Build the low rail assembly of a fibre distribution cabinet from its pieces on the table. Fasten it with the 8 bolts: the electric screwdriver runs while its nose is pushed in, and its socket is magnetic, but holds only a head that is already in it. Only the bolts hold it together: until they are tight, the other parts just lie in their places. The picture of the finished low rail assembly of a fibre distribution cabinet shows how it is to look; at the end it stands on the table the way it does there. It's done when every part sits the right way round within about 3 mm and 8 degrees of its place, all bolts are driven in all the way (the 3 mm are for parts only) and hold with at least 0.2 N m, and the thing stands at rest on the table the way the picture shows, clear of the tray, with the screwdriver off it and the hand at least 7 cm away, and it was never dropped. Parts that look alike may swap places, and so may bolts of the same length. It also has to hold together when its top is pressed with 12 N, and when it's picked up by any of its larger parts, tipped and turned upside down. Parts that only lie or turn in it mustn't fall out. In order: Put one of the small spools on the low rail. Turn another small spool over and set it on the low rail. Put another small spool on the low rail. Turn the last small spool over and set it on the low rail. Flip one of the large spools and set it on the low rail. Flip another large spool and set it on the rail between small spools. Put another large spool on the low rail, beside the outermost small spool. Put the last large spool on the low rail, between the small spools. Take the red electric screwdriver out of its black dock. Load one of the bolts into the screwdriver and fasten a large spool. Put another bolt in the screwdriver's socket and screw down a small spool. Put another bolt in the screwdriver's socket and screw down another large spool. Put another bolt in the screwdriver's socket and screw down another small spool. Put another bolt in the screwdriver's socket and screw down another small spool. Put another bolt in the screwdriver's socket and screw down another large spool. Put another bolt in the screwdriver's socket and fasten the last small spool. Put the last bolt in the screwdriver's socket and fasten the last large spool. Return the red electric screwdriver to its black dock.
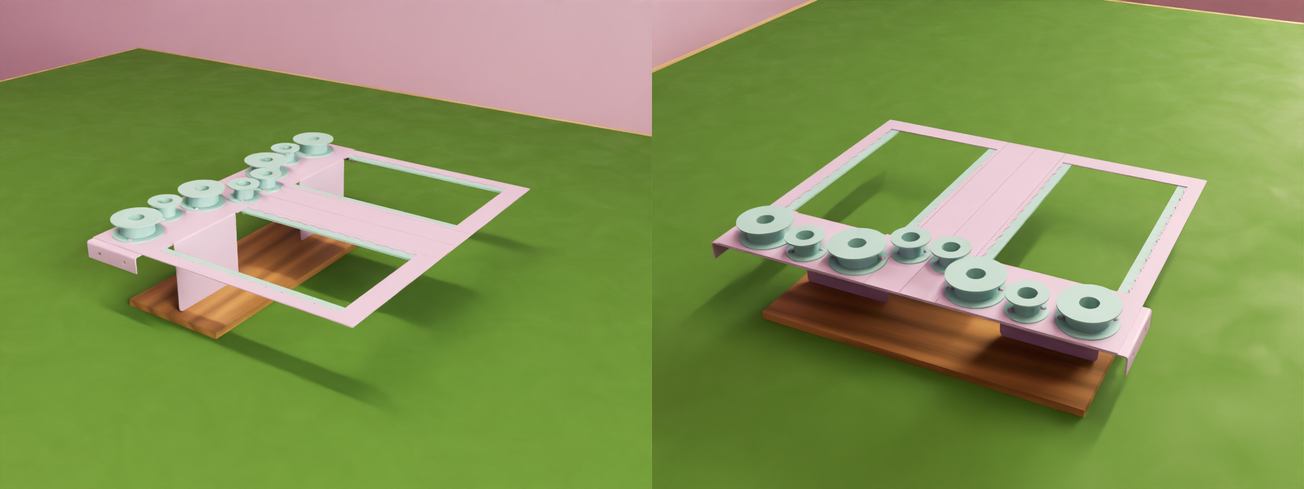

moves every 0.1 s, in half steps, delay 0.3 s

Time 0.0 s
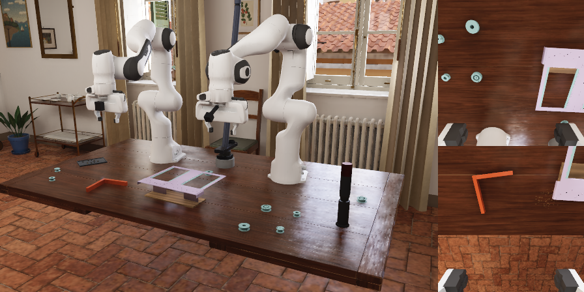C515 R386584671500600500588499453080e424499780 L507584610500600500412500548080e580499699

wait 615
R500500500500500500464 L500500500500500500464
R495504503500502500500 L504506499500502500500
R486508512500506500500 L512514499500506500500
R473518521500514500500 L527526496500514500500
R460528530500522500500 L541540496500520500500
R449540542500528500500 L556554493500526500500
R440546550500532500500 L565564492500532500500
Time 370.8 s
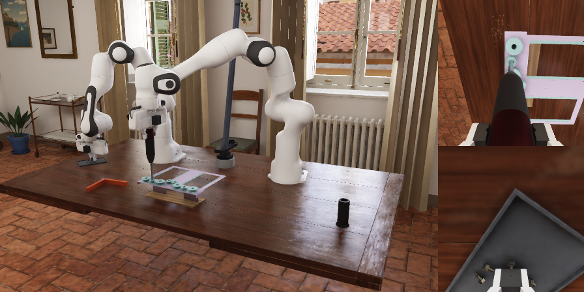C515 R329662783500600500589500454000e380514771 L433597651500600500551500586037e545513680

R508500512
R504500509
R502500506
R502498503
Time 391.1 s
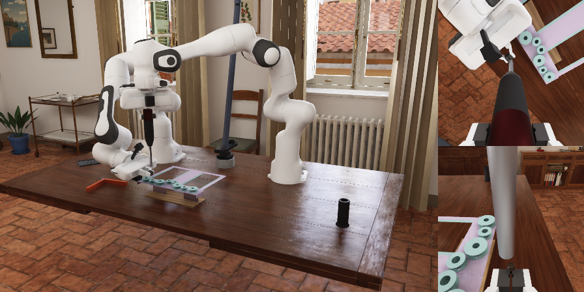C515 R436630631586521453452500412002e396528731 L436573631500600500592500540037e547513675

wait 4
L499500498
L499502496
L501508494
L504514495
L503516498
L502510499
R500498500 L500504500
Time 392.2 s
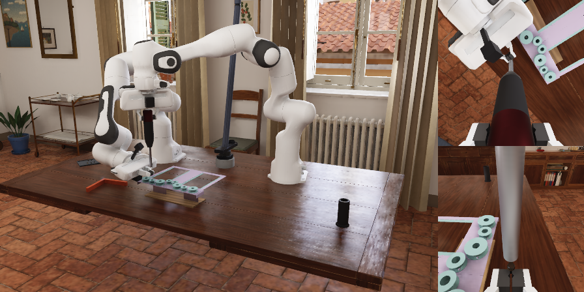C515 R436630631586521453452500412002e396528731 L436576630500600500592500540037e547513675

hold
hold
hold
hold
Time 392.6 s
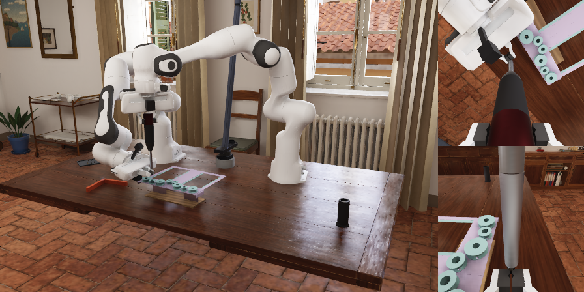C515 R436630631586521453452500412002e396528731 L436577630500600500592500540037e547513675

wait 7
L500498500
L500502500
L500504500
L500506500
L500502500500490500500
L500500500500476500500
L500500500500464500500
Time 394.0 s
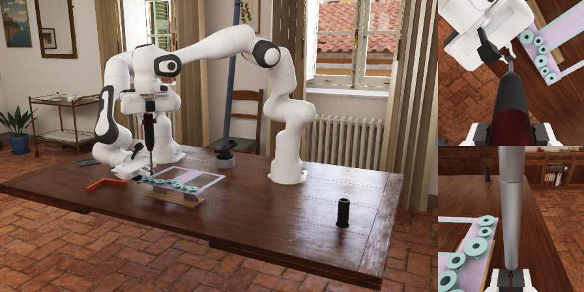C515 R436630631586522453452500412002e396528731 L436579630500600500592500540037e547513674

L500500500500462500500
L500500500500462500500
L500500500500462500500
L498500501500462500500
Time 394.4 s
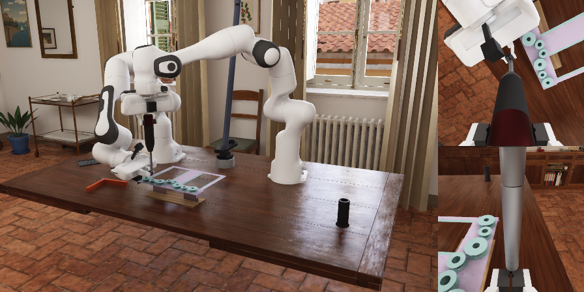C515 R436630631586522453452500412002e396528731 L436579630500600500582500558037e547513675

L500500500500462500500
L500500500500462500500
L500500500500462500500
L500500500500462500500
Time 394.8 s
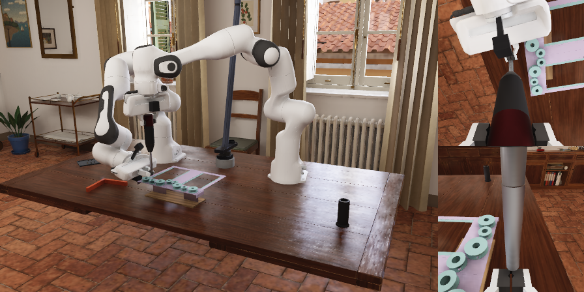C515 R436630631586522453452500412002e396528731 L436579630500600500562500579037e547513676

L500500500499462503500
L500500500499462503500
L498500501500462500500
L498500501500462500500
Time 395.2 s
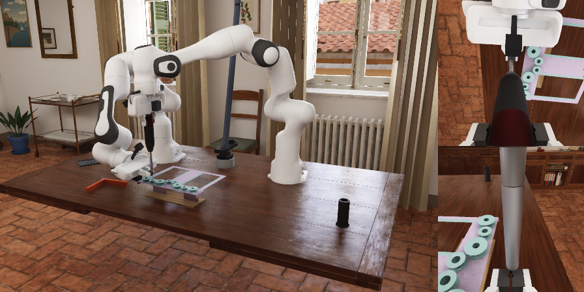C515 R436630631586522453452500412002e396528731 L436579630500600500536500593037e546513676

L500502500500462500500
L502502499499462503500
L502502499499462503500
L502500499500472500500
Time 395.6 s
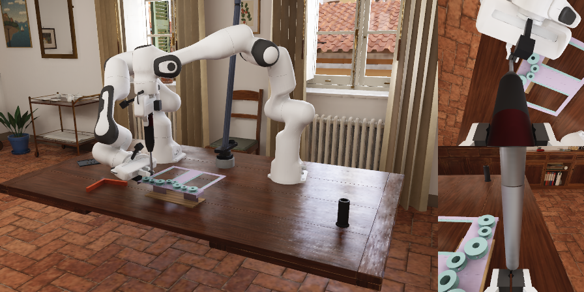C515 R436630631586522453452500412002e396528731 L436579630500600500507500600037e546513677

L499502498500488500500
hold
hold
L500500500
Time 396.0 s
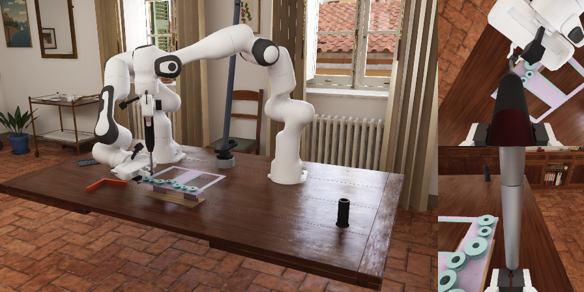C515 R437630631586522453452500412002e396528731 L437579630500600500483500599037e546513677

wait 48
L500502500498498501500
L498502501498486501500
L499500503500472500500
R500498500 L498500501500464500500
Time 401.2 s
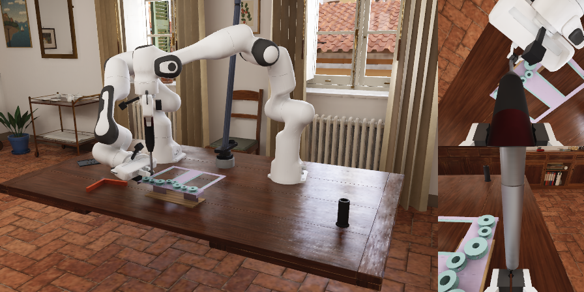C515 R436630631586522453452500412002e396528731 L437579630500600500484500599037e546513677

L500500500498462501500
L500502500500462500500
L500500500500462500500
L498502501500462500500
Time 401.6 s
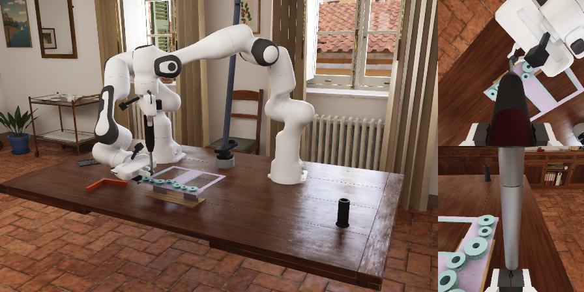C515 R436630630586522453452500412001e396528731 L436579631500600500463500593037e546513678

L500500500500462500500
L500500500500462500500
L500500500500462500500
L498500501500476500500
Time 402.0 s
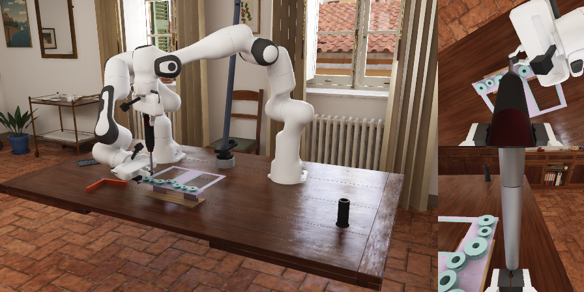C515 R436630630586522453452500412001e396528731 L436579631500600500435500576037e545513678

L500500500500492500500
hold
hold
hold
